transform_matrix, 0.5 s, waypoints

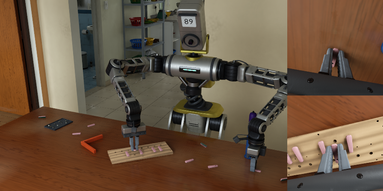R 491 -144 51, -1 0 -100, 68 -73 -1, 12. L 375 404 13, 0 0 -100, -100 6 0, 12. Base. Camera 1764 563 829, -84 -43 -33, -45 89 -2
right matrix: 0.729 0.685 -0.006 0.491 0.685 -0.729 0.004 -0.144 -0.002 -0.007 -1.000 0.051; gripper: 0.012
left matrix: -0.065 -0.998 0.003 0.375 -0.998 0.065 -0.002 0.404 0.002 -0.003 -1.000 0.013; gripper: 0.012
base: 0.000 0.000 0.000

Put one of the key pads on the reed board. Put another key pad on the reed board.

right matrix: 0.730 0.684 0.002 0.493 0.684 -0.730 0.004 -0.145 0.004 -0.001 -1.000 0.050; gripper: 0.010
left matrix: -0.053 -0.999 0.003 0.375 -0.999 0.053 -0.001 0.404 0.001 -0.003 -1.000 0.014; gripper: 0.009
